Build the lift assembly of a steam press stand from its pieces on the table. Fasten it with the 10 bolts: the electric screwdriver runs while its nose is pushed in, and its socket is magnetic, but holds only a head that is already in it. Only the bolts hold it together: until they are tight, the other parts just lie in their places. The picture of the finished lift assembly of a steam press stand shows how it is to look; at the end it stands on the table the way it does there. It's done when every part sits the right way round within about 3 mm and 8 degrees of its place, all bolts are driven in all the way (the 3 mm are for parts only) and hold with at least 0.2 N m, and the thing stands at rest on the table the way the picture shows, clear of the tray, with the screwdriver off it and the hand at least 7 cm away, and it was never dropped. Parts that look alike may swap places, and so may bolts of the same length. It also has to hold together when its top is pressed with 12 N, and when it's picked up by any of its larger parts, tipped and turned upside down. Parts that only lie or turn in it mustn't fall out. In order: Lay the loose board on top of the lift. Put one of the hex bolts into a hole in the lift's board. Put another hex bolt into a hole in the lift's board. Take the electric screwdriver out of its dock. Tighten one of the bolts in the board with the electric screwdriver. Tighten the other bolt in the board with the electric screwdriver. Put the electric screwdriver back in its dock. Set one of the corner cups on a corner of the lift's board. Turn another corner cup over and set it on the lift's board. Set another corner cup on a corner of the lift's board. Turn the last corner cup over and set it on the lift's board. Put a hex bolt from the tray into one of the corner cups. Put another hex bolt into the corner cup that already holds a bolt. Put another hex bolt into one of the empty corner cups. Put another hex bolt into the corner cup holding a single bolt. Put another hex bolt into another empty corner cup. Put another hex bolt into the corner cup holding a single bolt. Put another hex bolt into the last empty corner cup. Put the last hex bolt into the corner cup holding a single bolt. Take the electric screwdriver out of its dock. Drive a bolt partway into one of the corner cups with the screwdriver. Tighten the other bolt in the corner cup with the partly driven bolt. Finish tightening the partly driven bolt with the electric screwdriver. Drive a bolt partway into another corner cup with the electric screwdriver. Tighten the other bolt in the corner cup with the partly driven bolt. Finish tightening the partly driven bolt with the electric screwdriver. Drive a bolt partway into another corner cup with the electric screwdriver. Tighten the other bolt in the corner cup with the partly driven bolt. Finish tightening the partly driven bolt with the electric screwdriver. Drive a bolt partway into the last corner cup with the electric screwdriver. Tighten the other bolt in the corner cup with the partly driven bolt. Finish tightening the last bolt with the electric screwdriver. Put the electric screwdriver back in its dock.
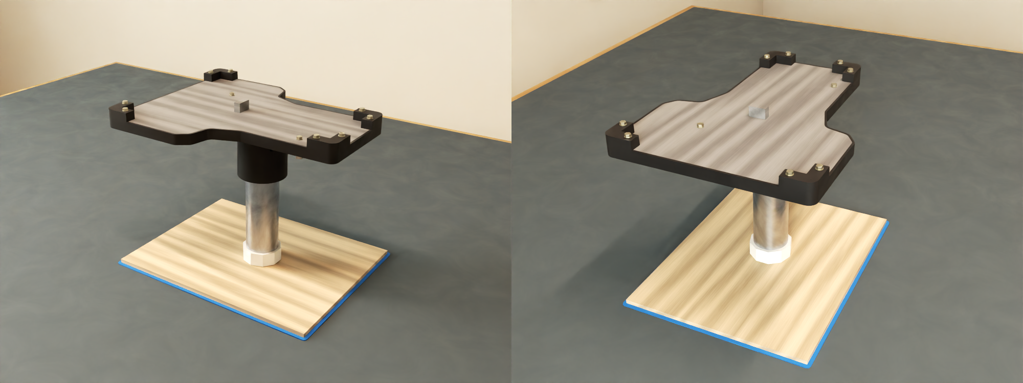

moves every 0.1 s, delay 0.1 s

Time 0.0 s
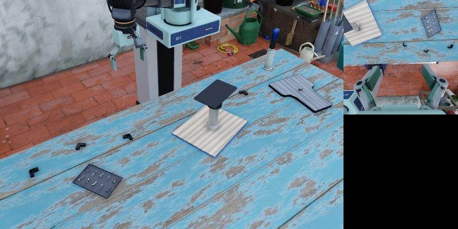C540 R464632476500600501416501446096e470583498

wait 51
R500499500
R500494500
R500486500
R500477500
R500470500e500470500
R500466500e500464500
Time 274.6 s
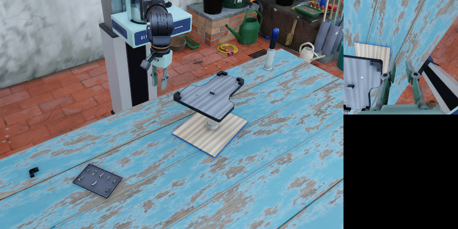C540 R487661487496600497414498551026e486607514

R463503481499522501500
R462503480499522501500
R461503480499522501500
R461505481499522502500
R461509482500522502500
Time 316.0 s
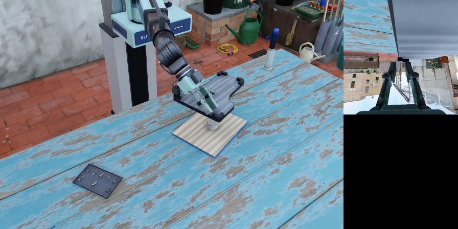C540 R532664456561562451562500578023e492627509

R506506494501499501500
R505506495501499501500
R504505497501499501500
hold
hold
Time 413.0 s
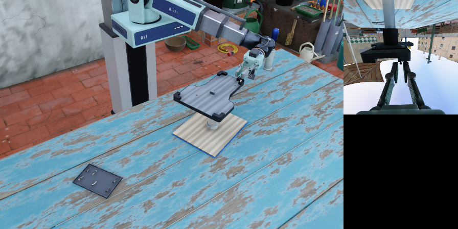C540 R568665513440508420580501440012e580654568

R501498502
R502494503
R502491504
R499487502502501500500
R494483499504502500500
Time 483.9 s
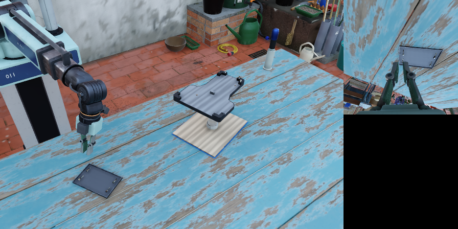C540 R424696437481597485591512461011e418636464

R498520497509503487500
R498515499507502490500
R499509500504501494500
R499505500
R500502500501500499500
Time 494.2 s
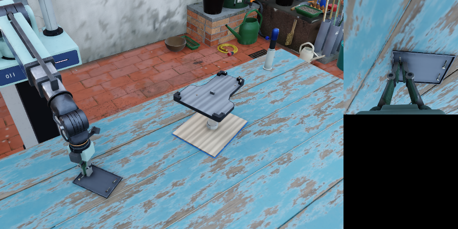C540 R422715430498600498594501466006e408651450

R500500500
R500499500
R499494497
R499488493
R498482486
R497480478
R498483478
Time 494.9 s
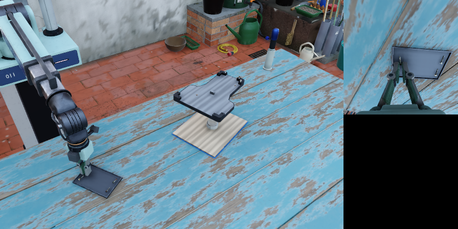C540 R422711427498600498594501466006e408648448

R499490484
R500496492
hold
R500500499
hold
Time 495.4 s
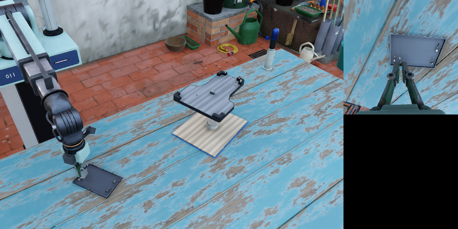C540 R421707421498600498594501466006e408645442

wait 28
R501499501499499501500
R504495504498499502500
R509491508497498504500
R516484514494496508500
R523479520491495511500
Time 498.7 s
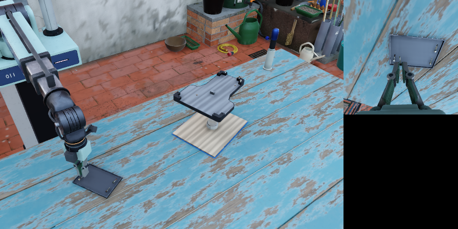C540 R422705422496600496594502467006e410643444

R530473526489494513500
R536470530487494513500
R538469532485494513500
R539469533483494512500
R540471534482494511500
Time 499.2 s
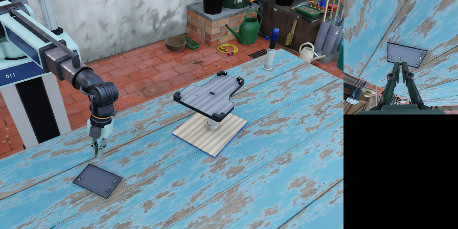C540 R436693433478595477595516474006e430636463

R543473534481494511500
R544475534480495510500
R544476534479496508500
R543476535479497506500
R544476535478497505500
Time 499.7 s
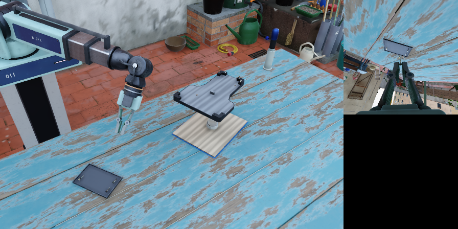C540 R456680449467578447594524476006e452633489

R544477534478497503500
R544478534477498502500
R543478533477498500500
R543478533477498499500
R542479532478498498500
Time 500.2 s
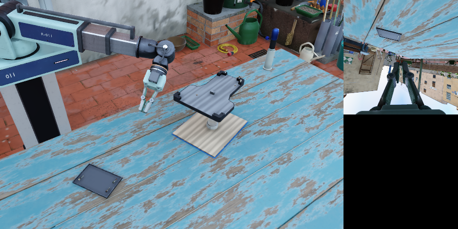C540 R476669465466553422594519472006e471636514

R542480532478499497500
R541480531478499495500
R539481531478499494500
R534484528480499494500
R530490525483499495500
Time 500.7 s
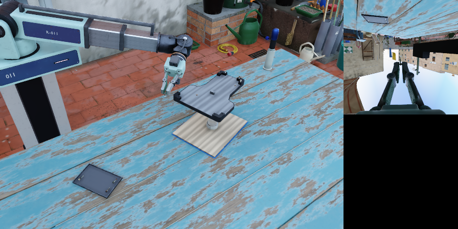C540 R495659480470524408595503470006e487642533

R522497518487499496500
R514505512492499497500
R507508507496500498500
R503509503
R501507500
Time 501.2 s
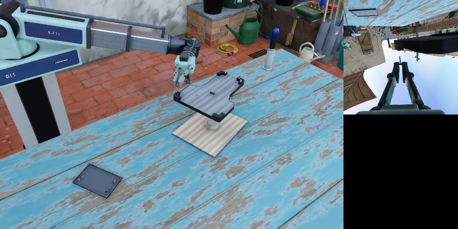C540 R505658488472508404595491471006e496649542

R500504499500500500500
hold
R500501500
hold
hold
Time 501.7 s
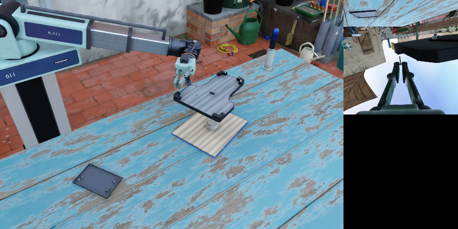C540 R505660488472508404595491471006e496651542

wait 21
R500501499500500502500
R501502499501500503500
R501503499501500503500
hold
R500502499
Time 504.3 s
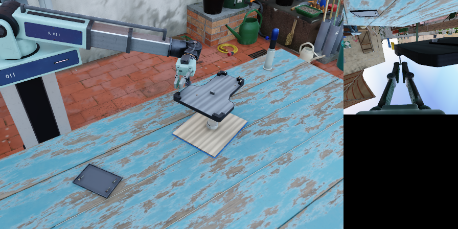C540 R505661488472508404596494471006e496652542

R500502499
R500503499
hold
hold
R500502500
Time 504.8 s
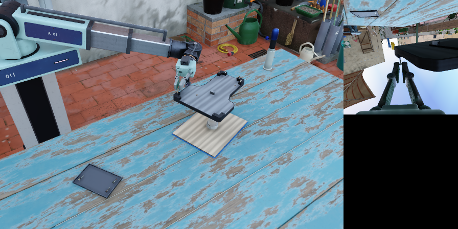C540 R505662488472508404596494471006e497652541

hold
hold
hold
hold
hold
hold
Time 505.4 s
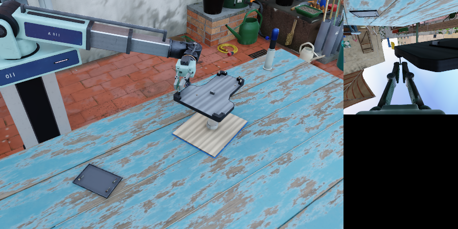C540 R505662488472507404596494471006e497653542

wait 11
R500501500
hold
hold
R499501499
R500501500
hold
R501500501
hold
R501500502
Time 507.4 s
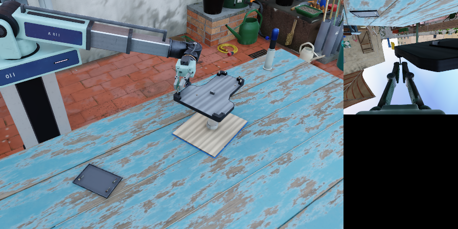C540 R505662488472508404596494471006e496653542

R499501502
hold
hold
hold
hold
R499500499
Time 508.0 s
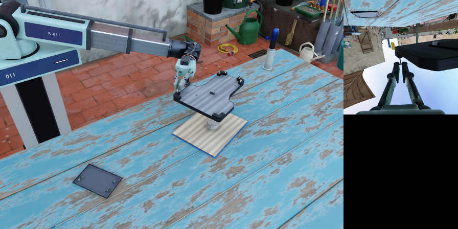C540 R505662489472508404596494471006e496653542

hold
R499500498
R500500499
R501500499
R501500500
